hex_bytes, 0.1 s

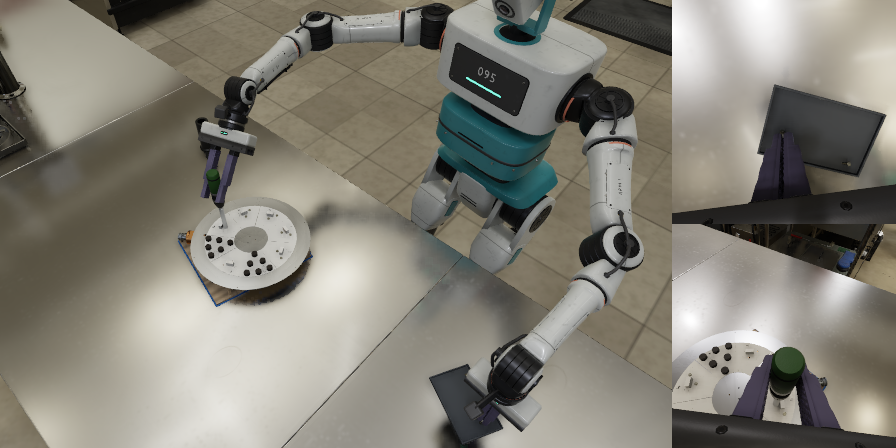R -286 846 817, -27 70 -66, -92 1 38, 30. L 324 1009 349, 5 100 4, -68 0 74, 2. Base. Camera 1025, 1 76 65, 100 -1 0

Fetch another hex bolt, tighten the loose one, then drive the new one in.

800800800800800800FF4800800800800800800FFA800800800
